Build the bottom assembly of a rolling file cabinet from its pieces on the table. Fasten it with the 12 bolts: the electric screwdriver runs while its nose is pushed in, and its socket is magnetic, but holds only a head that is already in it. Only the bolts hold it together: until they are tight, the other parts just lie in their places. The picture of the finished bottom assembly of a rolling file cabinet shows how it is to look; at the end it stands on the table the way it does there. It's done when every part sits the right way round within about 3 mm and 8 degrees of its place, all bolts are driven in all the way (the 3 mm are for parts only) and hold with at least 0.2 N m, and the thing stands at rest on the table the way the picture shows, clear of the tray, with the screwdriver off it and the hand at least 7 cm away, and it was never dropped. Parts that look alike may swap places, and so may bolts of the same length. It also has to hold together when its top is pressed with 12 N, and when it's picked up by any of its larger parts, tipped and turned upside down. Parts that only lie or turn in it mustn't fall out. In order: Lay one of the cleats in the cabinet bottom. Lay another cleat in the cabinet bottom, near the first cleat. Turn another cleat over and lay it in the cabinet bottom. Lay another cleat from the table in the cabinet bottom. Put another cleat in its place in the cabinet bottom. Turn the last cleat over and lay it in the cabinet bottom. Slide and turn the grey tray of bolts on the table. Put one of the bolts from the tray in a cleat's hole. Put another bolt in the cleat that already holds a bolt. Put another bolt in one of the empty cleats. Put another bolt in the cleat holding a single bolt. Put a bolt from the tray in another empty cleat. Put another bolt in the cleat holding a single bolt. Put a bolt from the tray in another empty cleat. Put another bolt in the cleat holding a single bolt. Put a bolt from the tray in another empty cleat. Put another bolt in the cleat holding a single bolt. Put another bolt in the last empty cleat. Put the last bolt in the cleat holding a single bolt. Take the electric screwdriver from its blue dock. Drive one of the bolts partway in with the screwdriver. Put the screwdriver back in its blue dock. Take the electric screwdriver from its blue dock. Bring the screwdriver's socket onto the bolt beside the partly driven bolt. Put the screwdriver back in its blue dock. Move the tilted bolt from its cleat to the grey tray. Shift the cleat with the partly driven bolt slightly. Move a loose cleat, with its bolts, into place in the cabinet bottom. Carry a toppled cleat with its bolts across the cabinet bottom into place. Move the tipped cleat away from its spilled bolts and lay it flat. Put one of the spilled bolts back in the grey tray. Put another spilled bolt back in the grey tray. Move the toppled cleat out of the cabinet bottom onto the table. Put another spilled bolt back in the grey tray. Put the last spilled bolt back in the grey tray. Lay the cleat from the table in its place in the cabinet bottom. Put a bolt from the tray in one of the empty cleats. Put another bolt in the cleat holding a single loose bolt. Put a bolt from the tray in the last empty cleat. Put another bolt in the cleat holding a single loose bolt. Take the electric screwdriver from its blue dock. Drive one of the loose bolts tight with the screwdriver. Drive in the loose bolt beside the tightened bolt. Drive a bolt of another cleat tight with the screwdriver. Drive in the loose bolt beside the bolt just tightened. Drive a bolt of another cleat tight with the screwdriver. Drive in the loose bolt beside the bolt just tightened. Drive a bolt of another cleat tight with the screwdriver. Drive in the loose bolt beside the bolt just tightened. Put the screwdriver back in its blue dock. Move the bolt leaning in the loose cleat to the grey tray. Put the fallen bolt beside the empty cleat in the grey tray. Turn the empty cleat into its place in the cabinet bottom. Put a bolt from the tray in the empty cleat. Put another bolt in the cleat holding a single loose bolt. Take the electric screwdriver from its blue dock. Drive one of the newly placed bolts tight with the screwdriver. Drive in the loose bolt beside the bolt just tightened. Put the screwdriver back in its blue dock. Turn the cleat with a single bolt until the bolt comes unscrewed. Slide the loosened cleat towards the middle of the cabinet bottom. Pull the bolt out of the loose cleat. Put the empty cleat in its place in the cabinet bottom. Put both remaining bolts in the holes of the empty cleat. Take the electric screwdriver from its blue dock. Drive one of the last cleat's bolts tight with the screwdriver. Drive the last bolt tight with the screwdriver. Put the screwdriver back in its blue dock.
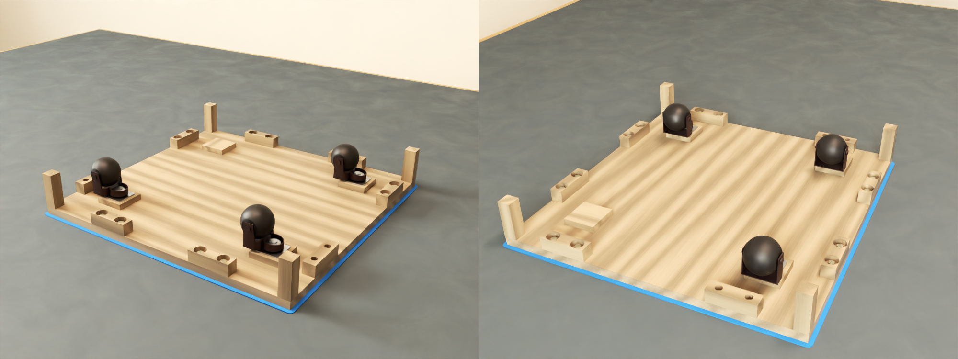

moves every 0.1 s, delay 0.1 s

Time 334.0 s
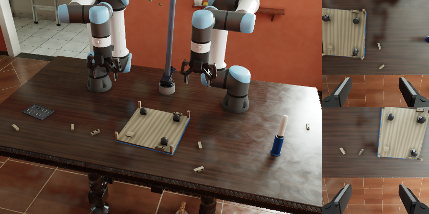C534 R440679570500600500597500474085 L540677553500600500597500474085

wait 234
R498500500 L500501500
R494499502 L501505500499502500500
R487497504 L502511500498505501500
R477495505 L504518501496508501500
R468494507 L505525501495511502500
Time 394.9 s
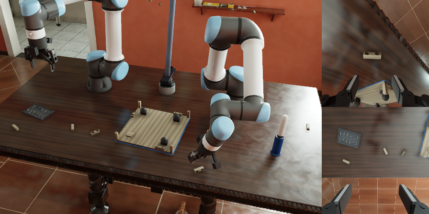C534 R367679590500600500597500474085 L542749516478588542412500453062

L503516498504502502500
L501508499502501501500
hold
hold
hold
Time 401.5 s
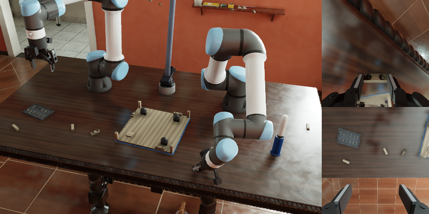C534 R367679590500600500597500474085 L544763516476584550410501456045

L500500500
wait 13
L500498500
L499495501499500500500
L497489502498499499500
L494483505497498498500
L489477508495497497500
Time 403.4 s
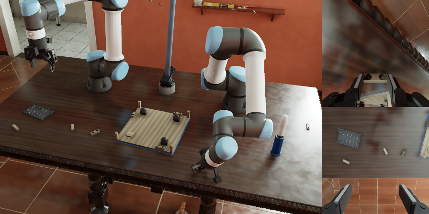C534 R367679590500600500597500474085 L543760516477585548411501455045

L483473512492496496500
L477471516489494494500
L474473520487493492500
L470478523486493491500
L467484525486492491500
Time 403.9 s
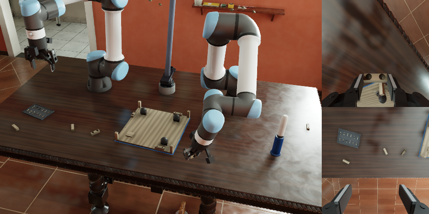C534 R367679590500600500597500474085 L532746525483594529416501446045

L466491527487492491500
L465495530487492490500
L465498531487492490500
L464500531487492489500
L464501531488492489500
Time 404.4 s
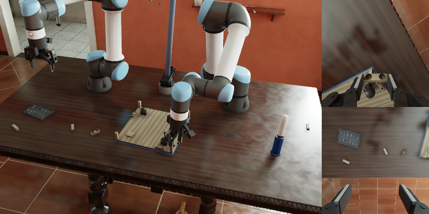C534 R367679590500600500597500474085 L514742540498600503425501434045

L464501530488493489500
L463500530489493488500
L463499530489492488500
L463499529489492487500
L463500528490492487500
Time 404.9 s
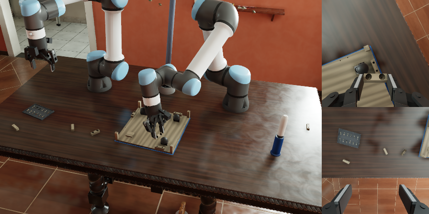C534 R367679590500600500597500474085 L494742557521596483436500423045

L463500529491492487500
L464500531491492487500
L464500532491492486500
L464501532491492485500
L465505530492492486500
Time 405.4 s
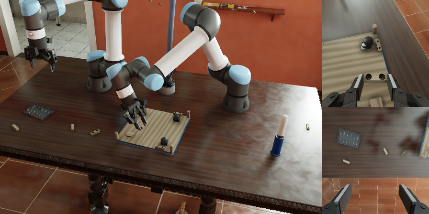C534 R367679590500600500597500474085 L474742573547583471448500415045

L466510529493492485500
L469517527494491485500
L473523524494491485500
L478525520495493486500
L481524516496494488500
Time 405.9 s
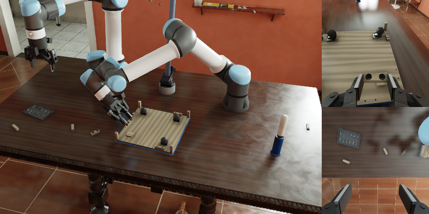C534 R367679590500600500597500474085 L457749588571564469460499408045

L487518511498495491500
L493512506499496494500
L497506502
L499502500500499499500
hold
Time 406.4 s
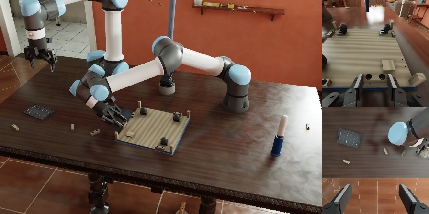C534 R367679590500600500597500474085 L452756592579554471466500406045

hold
hold
hold
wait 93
L500502500
L500504500
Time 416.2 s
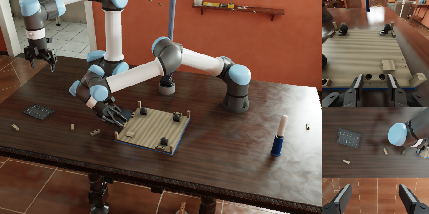C534 R367679590500600500597500474085 L452756592579554472466500406045

L500506500
L499506500
L499506500
L499505501
L500505501
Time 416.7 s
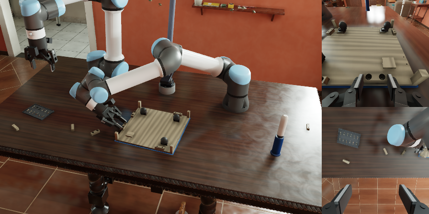C534 R367679590500600500597500474085 L452759592579554472466500406045

L500505500
L500506499
L500505499
L500503500
L500500500
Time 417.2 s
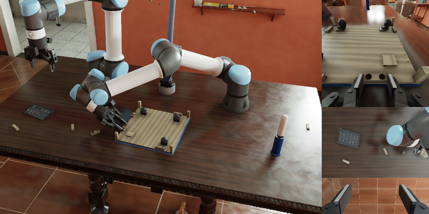C534 R367679590500600500597500474085 L452761592580553472466500406045

hold
hold
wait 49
L500500500500500500514
L500500500500500500510
hold
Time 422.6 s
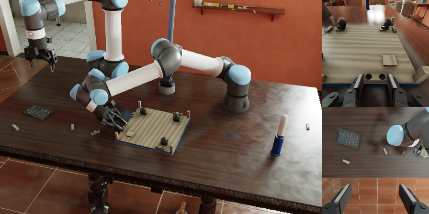C534 R367679590500600500597500474085 L452761592579554472466500406060

hold
hold
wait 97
L500498500
L500495500
L501488501500499500500
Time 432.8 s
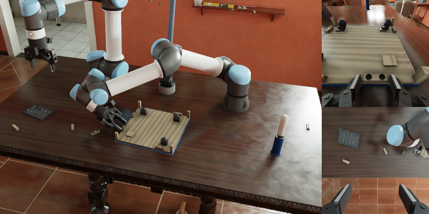C534 R367679590500600500597500474085 L452760592579554472466500406055

L503480501500497501500
L507472502501494502500
L513467504501490502507
L522468505501486504500
L532475506501484505500
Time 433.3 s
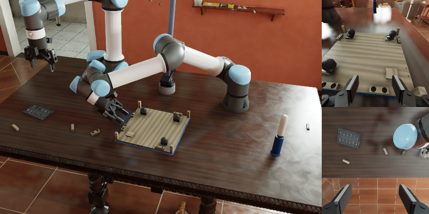C534 R367679590500600500597500474085 L458746594580557483480500402062

L541484508501482507500
L548493511501482508500
L550498511501482508500
L551500511500482509500
L550500510499482509500
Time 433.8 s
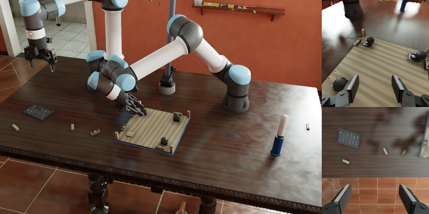C534 R367679590500600500597500474085 L483742599573567509513500401062

L550499510498483509500
L551500510498483509500
L550500511497482509500
L550500511497483508500
L550499510496483507500
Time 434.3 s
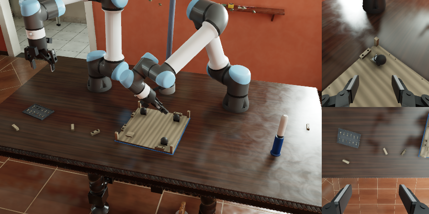C534 R367679590500600500597500474085 L511743605556578527544500410062

L551499509496483507500
L551499510495483507500
L550499511495483507500
L550499511494483506500
L551499510494483505500
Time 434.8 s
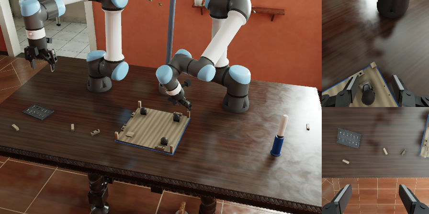C534 R367679590500600500597500474085 L538743611535587535571500429062

L551498509494483505500
L551498508493483504500
L551499508493483503500
L552500507494483502500
L553499505496484501500
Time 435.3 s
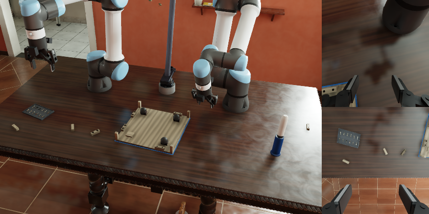C534 R367679590500600500597500474085 L566743615515593533590501456062

L552499501499484499500
L552500497502483497500
L553499495506483497500
L553496495508484497500
L552496493509484497500
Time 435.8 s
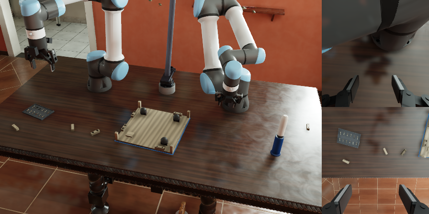C534 R367679590500600500597500474085 L594743614504591540599502487062

L552497491510484498500
L552498491510484499500
L552499490510484499500
L551500490510484499500
L552500490509484500500
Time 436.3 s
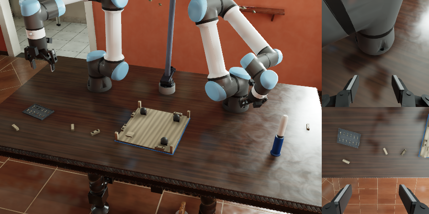C534 R367679590500600500597500474085 L621742609488583554598501519062

L553499491509484501500
L553498491509484502500
L554499490509484503500
L553499490508483503500
L552500492508483504500
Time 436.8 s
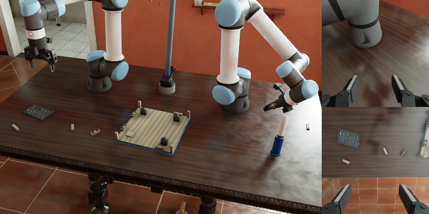C534 R367679590500600500597500474085 L649742604466573559587500549062

L552501492507483505500
L551501491507484505500
L551500491507484506500
L549501491507483507500
L548503490506483507500
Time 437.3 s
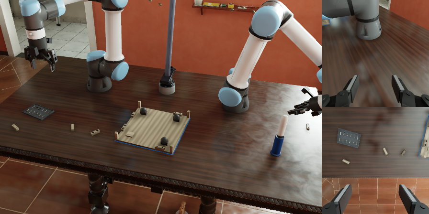C534 R367679590500600500597500474085 L676742599441561553567500574062

L543508490505483506500
L538516491504483506500
L529524493503484506500
L520530495502486505500
L512528496501489504500
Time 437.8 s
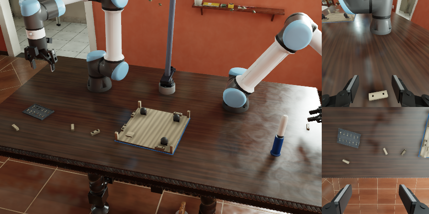C534 R367679590500600500597500474085 L694751595422551536542500591062

L507521498501492502500
L504512499
L502505499500499500500
hold
hold
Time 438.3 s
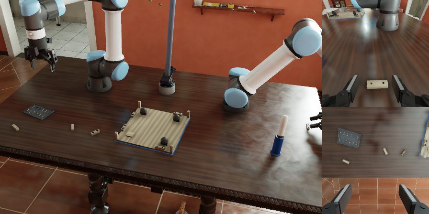C534 R367679590500600500597500474085 L696757594418549531535500594062

hold
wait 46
L500501501500499500500
L501502501500498500500
L501505502500498500500
L502509503500498500500
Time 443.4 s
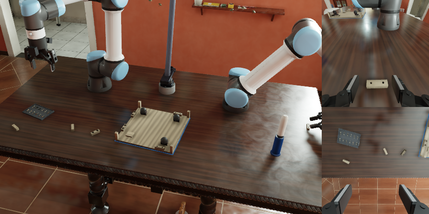C534 R367679590500600500597500474085 L697758595418549529533500594062

L501511502500498500500
L501510501
L500508500
L500505500
L500502500
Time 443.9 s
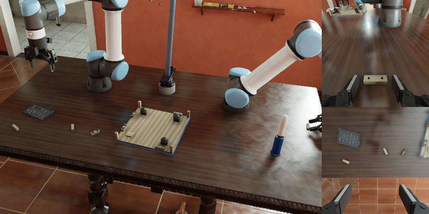C534 R367679590500600500597500474085 L697763595417549528532500595062

L500501500
L500501500500500500471
L500500500
hold
hold
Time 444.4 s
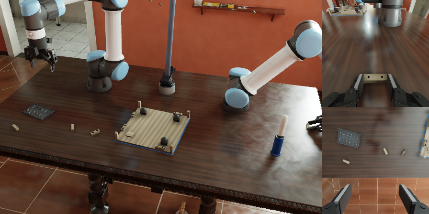C534 R367679590500600500597500474085 L697763595417549528532500595045

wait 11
L500499500
L500496500
L500493500499500499500
L500491500499499497500
L499491500499498495500
L498492500498497492500
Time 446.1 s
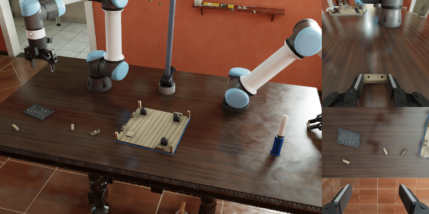C534 R367679590500600500597500474085 L697760595419552526531500595045

L498493500496495488500
L498496499495494485500
L498499499496494483500
L498500499496494482500
L498499499497494482500
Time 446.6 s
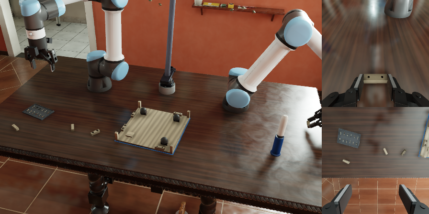C534 R367679590500600500597500474085 L696758595432572515521500598045

L498499499497493482500
L498500499497493482500
L498500500498494481500
L498500500499494481500
L498499499499494482500
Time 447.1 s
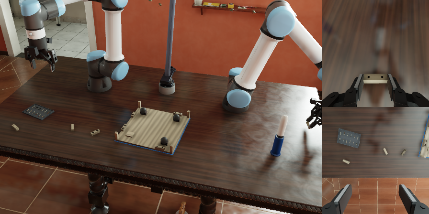C534 R367679590500600500597500474085 L695759595458591504509499600045

L498500499499494482500
L498500500499494482500
L498500500500493482500
L498500500501493482500
L498500500501494482500
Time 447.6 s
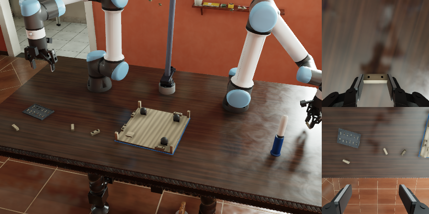C534 R367679590500600500597500474085 L694759595490599500497500600045

L498500500501494482500
L498500500502494482500
L498500499503494482500
L498500499503493482500
L498501500503493483500
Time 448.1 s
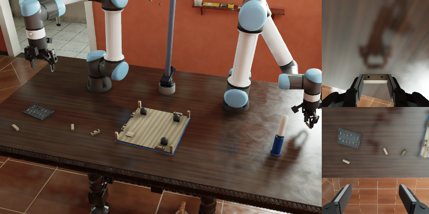C534 R367679590500600500597500474085 L693758594523597504485500599045

L497501501503494484500
L498501501503495486500
L499501500503496489500
L500501500503498493500
L499501500502499496500
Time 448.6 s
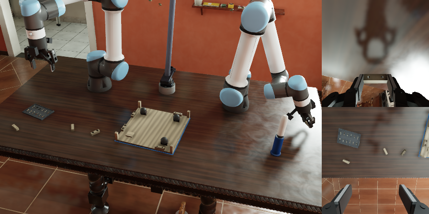C534 R367679590500600500597500474085 L692758595546588512475500597045

hold
hold
hold
hold
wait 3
L500502500
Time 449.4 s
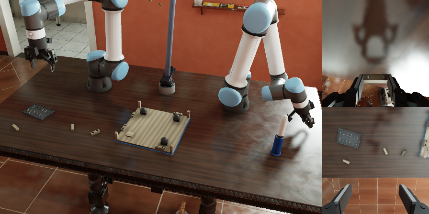C534 R367679590500600500597500474085 L692759595548587513475499597045

L501505500
L500506501
L500506501
L500505500
L500506500
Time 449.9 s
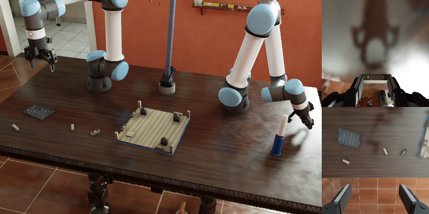C534 R367679590500600500597500474085 L692761595548587513475499597045

L500506500
L501505500
L500505500
L500500500
hold
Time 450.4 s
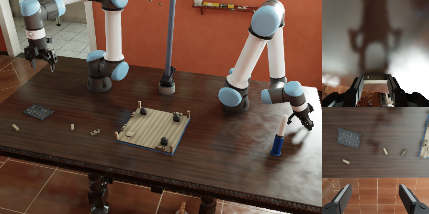C534 R367679590500600500597500474085 L692763595548587513475499597045

hold
hold
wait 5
L500500500500500500517
hold
hold
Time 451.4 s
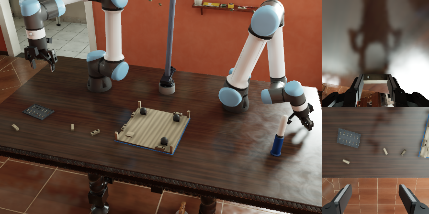C534 R367679590500600500597500474085 L692763595548587513475499597063

hold
hold
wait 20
L500499500
L500497500
L500496500499500502500
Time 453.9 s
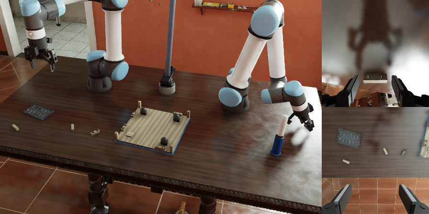C534 R367679590500600500597500474085 L692763595548587513475499597062

L500495499499500505500
L501493500498500508500
L501494500497500511500
L501495501496500514500
L501497501496500517500
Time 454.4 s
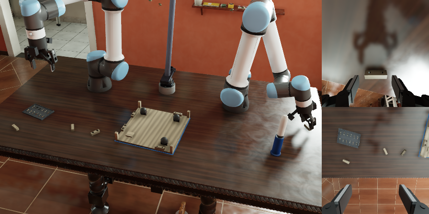C534 R367679590500600500597500474085 L692760595533594509475499597062

L501497500495500519500
L501498500495500519500
L502498501495500518500
L502500501495500518500
L502499501495500519500
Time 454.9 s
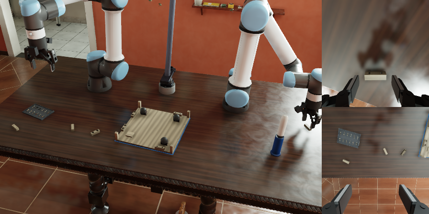C534 R367679590500600500597500474085 L693759595500600500475499597062

L503498501495499519500
L503498501495499518500
L502499501495500518500
L502499501495500519500
L503499500495500519500
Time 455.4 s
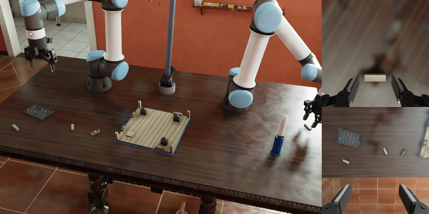C534 R367679590500600500597500474085 L694758596466594491474499597062

L503500501495500519500
L503500501495500519500
L503499501495500518500
L502499500495500518500
L502499500495500519500
